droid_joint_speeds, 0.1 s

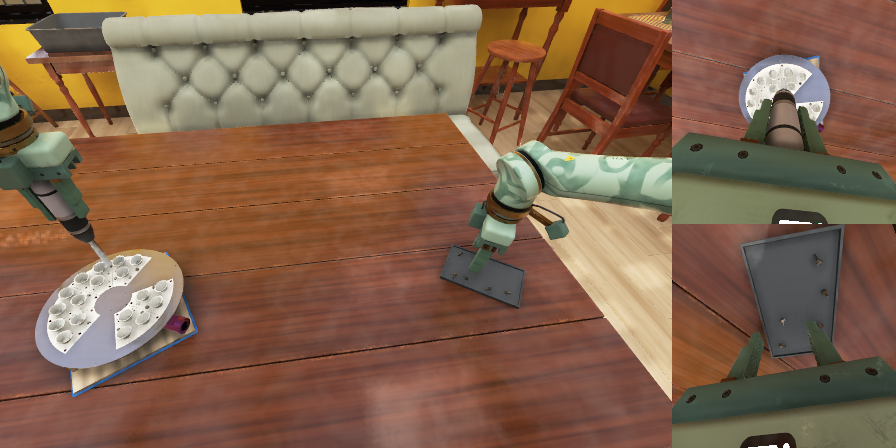R joints 95 52 -109 81 -109 75 130, 548 -352 791, 3 5 -100, -85 53 0, 56. L joints 102 45 -89 69 126 -112 -119, 604 354 953, 0 0 -100, 1 -100 0, 32. Torso joints 267. Base. Head -8 46. Camera 176 -11 1303, 69 -10 -72, -14 -99 0

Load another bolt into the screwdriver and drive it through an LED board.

[0.00, -0.01, 0.00, -0.01, 0.00, 0.00, 0.00, 0.49, 0.00, 0.00, 0.00, -0.01, 0.00, 0.00, -0.01, 0.80, 0.000, 0.000, 0.000, 0.00, 0.00, 0.00]
